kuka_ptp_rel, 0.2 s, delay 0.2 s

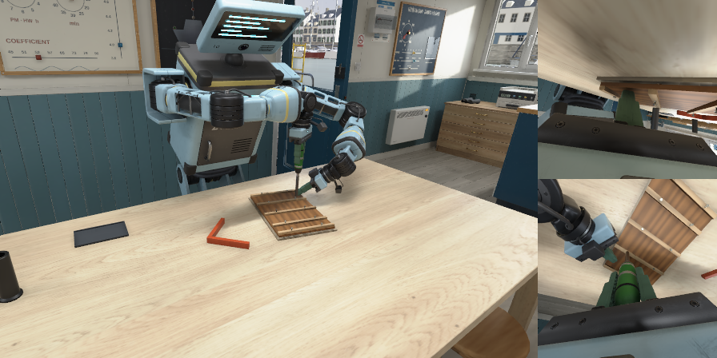R joints 115 -8 -89 93 -90 91 70, 359 128 945, 0 0 -100, 50 -86 0, 30. L joints 91 53 -99 103 -57 67 78, 326 168 790, -55 -55 -63, 71 -70 0, 0. Torso joints 419. Base. Camera 1241 -632 1321, -76 54 -37, 57 82 3

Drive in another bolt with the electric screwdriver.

R: PTP_REL {A1 -0.18, A2 0.04, A3 -0.20, A4 0.21, A5 -0.19, A6 -0.17, A7 0.18}
R: GRIP(0.2)
